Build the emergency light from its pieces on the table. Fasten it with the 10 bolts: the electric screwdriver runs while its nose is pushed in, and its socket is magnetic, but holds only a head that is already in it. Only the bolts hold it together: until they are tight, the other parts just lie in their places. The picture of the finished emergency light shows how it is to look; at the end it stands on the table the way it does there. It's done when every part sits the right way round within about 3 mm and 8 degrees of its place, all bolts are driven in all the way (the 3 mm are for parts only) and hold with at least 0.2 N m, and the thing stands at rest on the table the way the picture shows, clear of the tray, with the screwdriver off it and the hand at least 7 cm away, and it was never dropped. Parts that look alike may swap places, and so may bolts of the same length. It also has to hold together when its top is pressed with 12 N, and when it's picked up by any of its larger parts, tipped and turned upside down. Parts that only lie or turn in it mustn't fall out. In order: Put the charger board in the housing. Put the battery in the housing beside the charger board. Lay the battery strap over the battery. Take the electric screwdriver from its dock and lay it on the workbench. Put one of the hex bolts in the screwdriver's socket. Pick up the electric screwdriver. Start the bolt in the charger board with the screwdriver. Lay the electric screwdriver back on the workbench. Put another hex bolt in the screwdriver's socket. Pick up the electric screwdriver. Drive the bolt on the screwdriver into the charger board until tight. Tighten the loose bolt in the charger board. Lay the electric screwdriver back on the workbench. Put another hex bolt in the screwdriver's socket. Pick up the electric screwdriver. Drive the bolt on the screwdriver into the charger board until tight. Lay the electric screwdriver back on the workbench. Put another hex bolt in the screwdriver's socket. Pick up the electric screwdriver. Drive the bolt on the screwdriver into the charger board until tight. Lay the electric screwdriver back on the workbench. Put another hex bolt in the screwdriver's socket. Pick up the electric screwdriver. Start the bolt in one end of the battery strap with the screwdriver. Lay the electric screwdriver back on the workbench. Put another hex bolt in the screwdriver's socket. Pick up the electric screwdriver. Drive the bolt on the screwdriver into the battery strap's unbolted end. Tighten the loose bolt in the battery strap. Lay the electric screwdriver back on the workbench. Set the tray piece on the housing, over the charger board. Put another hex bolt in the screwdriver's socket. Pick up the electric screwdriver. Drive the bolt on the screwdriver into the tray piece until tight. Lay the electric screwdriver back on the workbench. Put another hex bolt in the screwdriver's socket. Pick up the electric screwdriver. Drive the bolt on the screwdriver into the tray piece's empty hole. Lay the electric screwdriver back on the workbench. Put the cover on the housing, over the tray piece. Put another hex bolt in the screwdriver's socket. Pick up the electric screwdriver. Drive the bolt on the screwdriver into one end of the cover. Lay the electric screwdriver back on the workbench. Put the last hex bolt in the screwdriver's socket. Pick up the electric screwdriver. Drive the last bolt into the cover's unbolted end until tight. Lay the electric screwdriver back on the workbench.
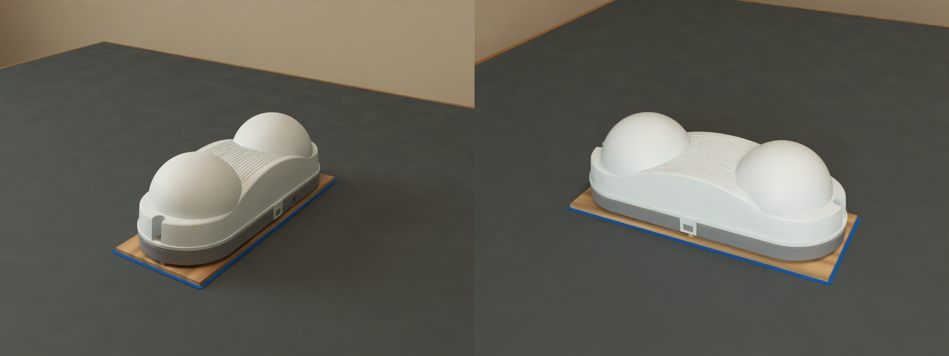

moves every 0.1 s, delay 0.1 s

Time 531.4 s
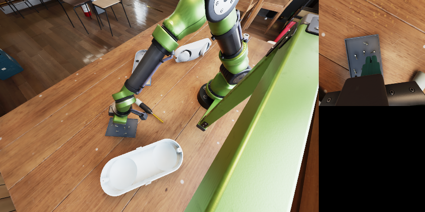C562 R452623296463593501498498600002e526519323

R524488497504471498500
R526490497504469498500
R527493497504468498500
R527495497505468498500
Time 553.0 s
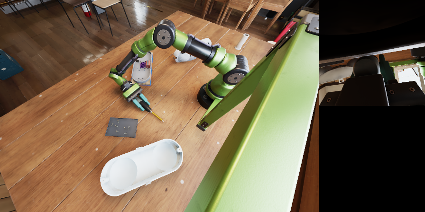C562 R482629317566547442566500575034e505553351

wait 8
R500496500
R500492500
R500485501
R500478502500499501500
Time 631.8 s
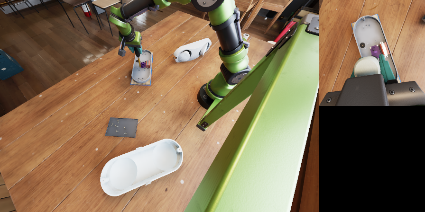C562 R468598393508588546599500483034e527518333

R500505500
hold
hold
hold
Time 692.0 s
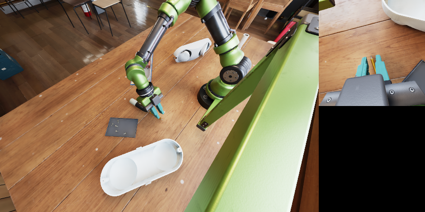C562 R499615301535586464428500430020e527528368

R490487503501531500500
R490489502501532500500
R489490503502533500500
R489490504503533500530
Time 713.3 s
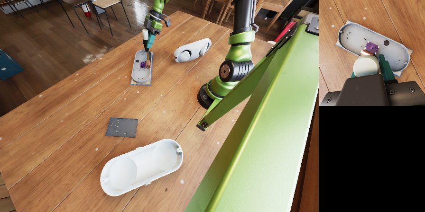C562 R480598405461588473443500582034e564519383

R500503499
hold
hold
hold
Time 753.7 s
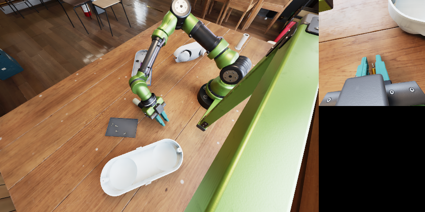C562 R507626295548578461436501423020e518548376

R492487507500501500500
R490483509502503498500
R490481510505506496500e504491499
R490482510509510493500
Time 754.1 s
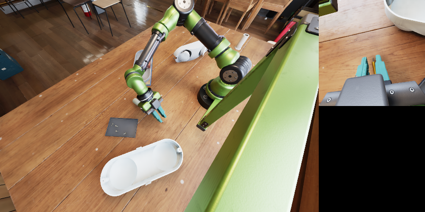C562 R503620298548578461433504426020e520546377

R489485510514514489500
R490487509517517486530
R491488509518519485500
R491490509519521485500
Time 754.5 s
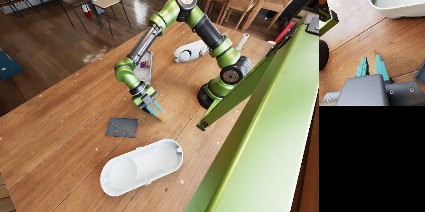C562 R498613302554577466421531446020e520540372

R491493509519521484500
R492494509519521484500
R492495508519520485500
R491496508519520485500
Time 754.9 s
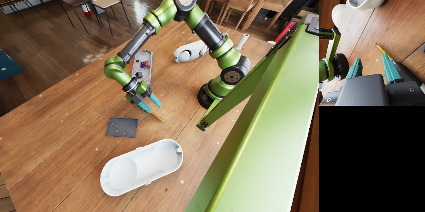C562 R494610306562573470422561487050e518537365

R490497508519521484500
R490498508519521484500
R490500508519520484500
R490501507519520485500e491511494
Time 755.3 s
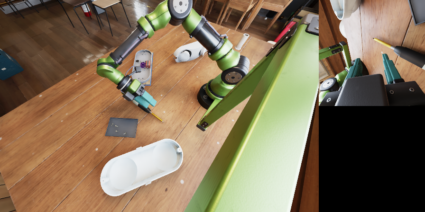C562 R490608310569565469442576530050e514539360

R490501507519520485500
R490502508519521484500
R490505508519521484500
R490506507519520485500
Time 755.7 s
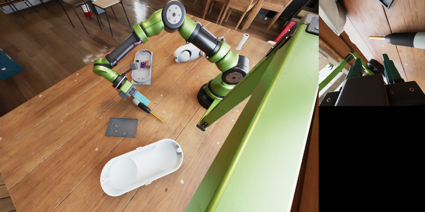C562 R485609313574557464476572566050e511543357

R489507507519520485500
R489507507519521485500
R490508507519521484500
R489509507519520484500
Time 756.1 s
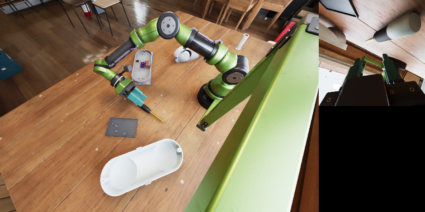C562 R480612317574551457516549585050e507549354

R489512507518520485500
R490513506518520486500
R490513505517518487500
R492512505514515489500
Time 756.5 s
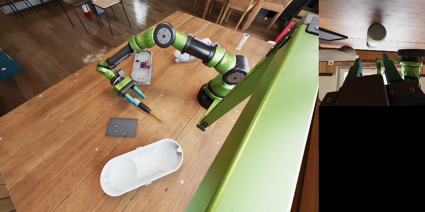C562 R476617320571548448550517585050e505555353

R494510504509511492500
R496507502506507495500
hold
hold
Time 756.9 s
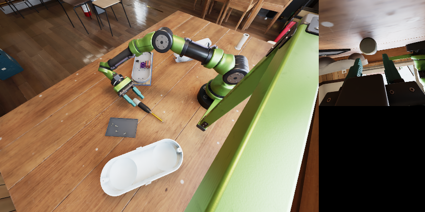C562 R473621321569547444563500578050e503559353

hold
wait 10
R502503499
R505506497
R509509495
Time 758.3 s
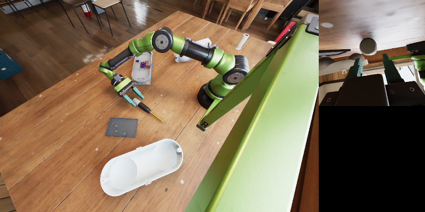C562 R474622321569547444563500578050e503559353

R511512492
R512513491500499500500
R512512492
R509508494
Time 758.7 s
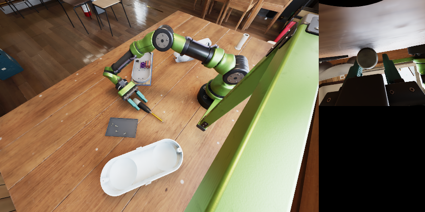C562 R478627318569547445563500578050e504557352

R505504496
R503502498
R501501499
hold
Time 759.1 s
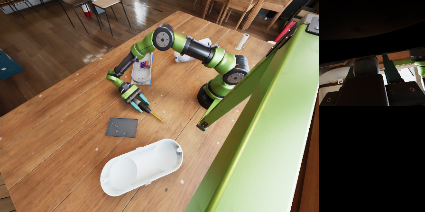C562 R481629316569547445562500578050e504556351

R500500500500500500460
R500500500500500500460
R500500500500500500460
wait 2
R500500500500500500463
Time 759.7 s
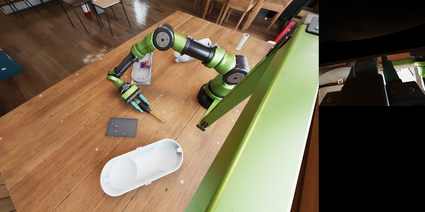C562 R481629315569547445562500578037e504556351

hold
hold
hold
hold
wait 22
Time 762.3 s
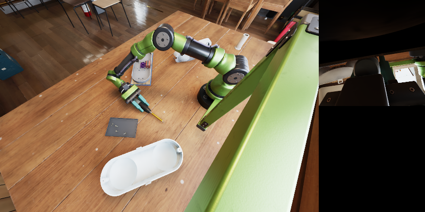C562 R481629315569547445562500578034e504556351

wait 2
R500500501
R500496501
R500490501
R500482500500500501500
R500477503501499502500
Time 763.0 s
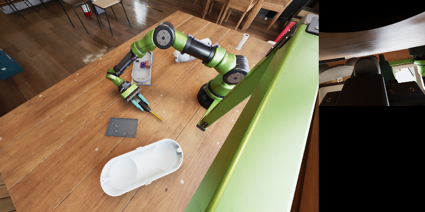C562 R481626316569547445562500578034e504554352

R501475510504498505500
R502477518506497508500
R502479526509495512500
R502480532511493516500
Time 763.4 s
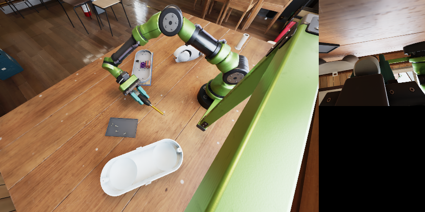C562 R482616322565558451559500580034e509543352

R503480536512493518500
R503481538512493519500
R502482539512493520500
R501482539512492520500
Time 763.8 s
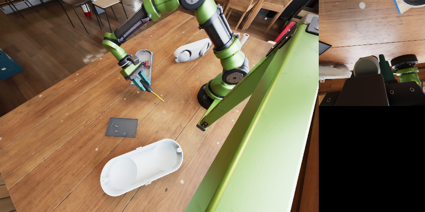C562 R483608338549582471550501586034e522526351

R501483538511492521500
R500484538510493521500
R500484538509493521500
R500484538509492522500
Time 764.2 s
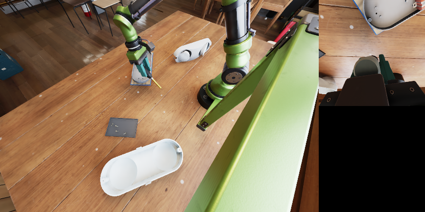C562 R483601355521597490540501592034e538512349

R500485538508492522500
R499486538508493522500
R499486537507493522500
R499486535506493522500
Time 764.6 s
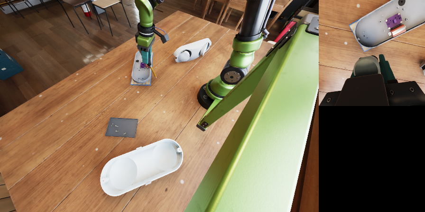C562 R483594372487599503529501596034e555504346

R499488532505493520500
R500491527504494517500
R501495520503496512500
R501497513502498508500
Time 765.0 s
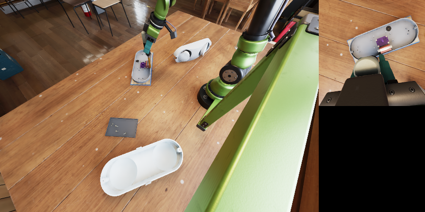C562 R483590386459591507519501598034e564502344

R500498506501499504500
hold
hold
hold
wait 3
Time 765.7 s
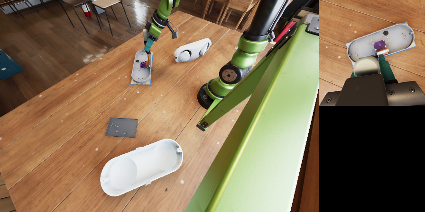C562 R483590388454588508518500598034e565502344

hold
hold
hold
hold
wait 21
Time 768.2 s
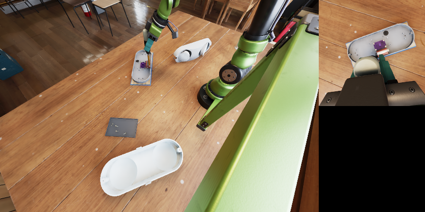C562 R483590388454588508518500598034e565502344

R499500501
R497501502
R495502504
R493504505
R494507505
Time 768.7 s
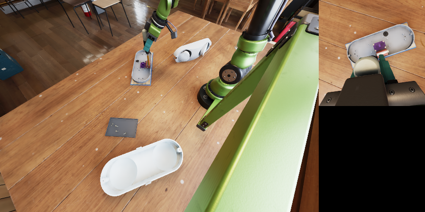C562 R482590389454588508518501598034e564502345

R495509504
R497509502
R499507501
R501504500
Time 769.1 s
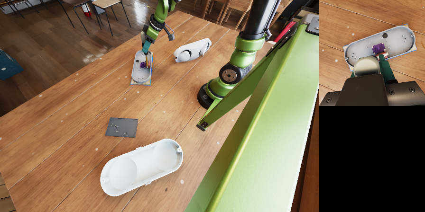C562 R480594391454588508518500598034e561503348

hold
hold
hold
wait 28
R499500501
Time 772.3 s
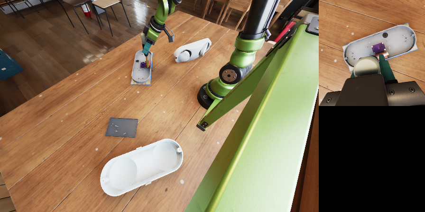C562 R480595391454588508518500598034e561503349

R499501501
R499501501
R500502501
R500502501
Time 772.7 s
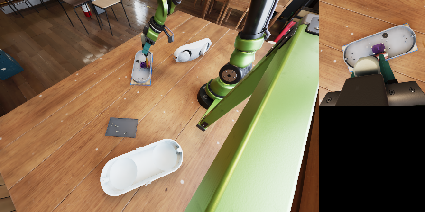C562 R479596391454588508518500598034e560504349

hold
R500501500
R500502500
R500503500
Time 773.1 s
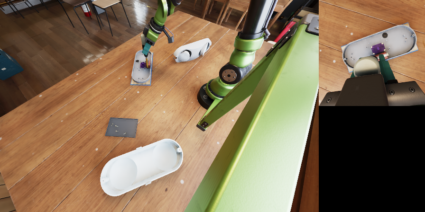C562 R480597391454588508518501598034e560504350

R500502501
hold
hold
hold
hold
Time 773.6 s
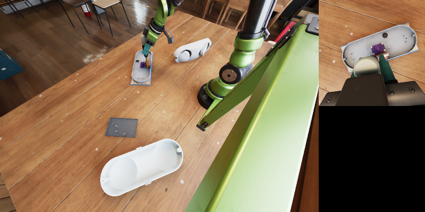C562 R479598392454588508518501598034e560504350

hold
hold
R500502500
R500503500
hold
hold
R500503500
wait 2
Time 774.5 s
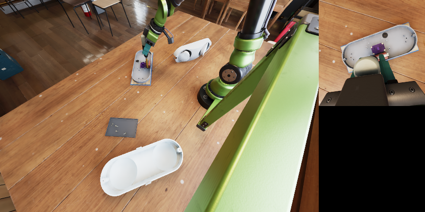C562 R479598392454588508518501598034e559504351

hold
R501503500
hold
hold
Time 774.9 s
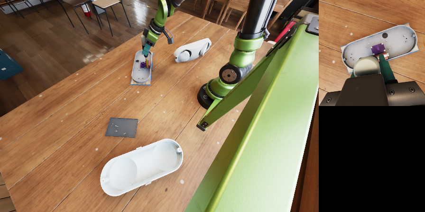C562 R479598392453588508518500598034e559504351

hold
hold
R501504500
hold
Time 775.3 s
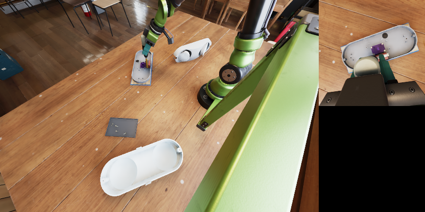C562 R479598392453588508518500598034e560504351

hold
hold
hold
R501504500
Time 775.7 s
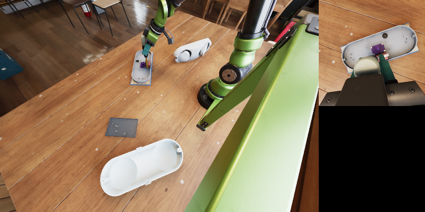C562 R479598392453588508517500598034e560504351

hold
hold
hold
hold
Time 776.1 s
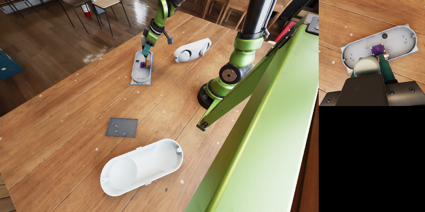C562 R479598392453588509518500598034e560504351

hold
hold
R501503499
hold
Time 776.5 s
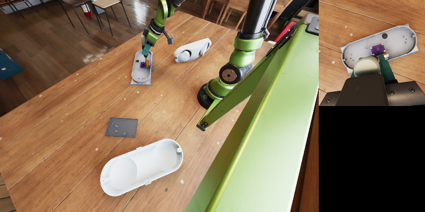C562 R479598392453588508518500598034e560504351

hold
hold
hold
hold
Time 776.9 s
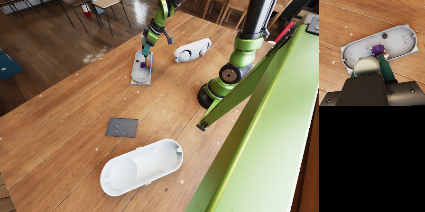C562 R479598392453588509518500598034e560504351

hold
hold
hold
hold
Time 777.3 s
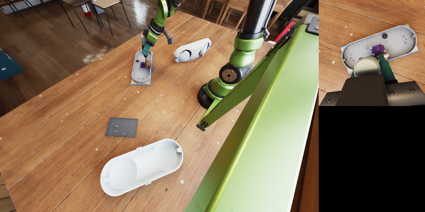C562 R479598392453588509518500598034e559504351

hold
R502502500
R502501500
R501501499
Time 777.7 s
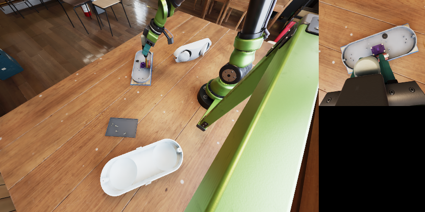C562 R479598392453588508518500598034e560504350

R501500499
R501501499
R501502499
R501503499
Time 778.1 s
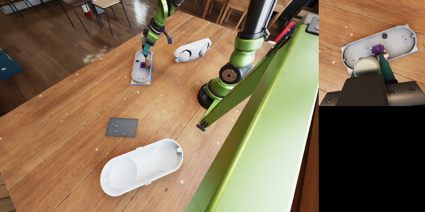C562 R479597392453588509518500598034e560504350

R501504500
hold
R502503499
hold
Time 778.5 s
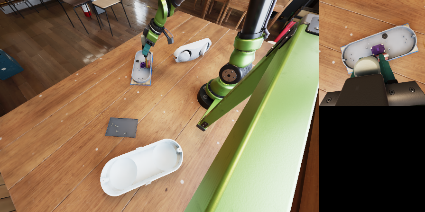C562 R479598392453588508518500598034e559504351

hold
hold
hold
hold
